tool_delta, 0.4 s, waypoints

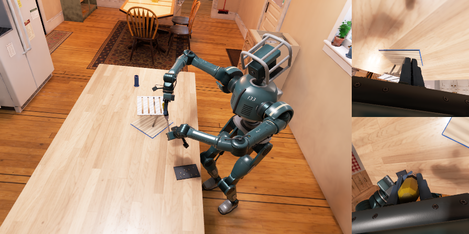R 14 904 1116, -6 89 -45, 1 45 89, 28. L 60 1033 1037, -29 78 55, -88 0 -48, 2. Base. Camera 1180, 6 64 76, 100 -9 0

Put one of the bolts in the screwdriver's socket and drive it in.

R500500499500500500487 L490499496500500500498 B500500500
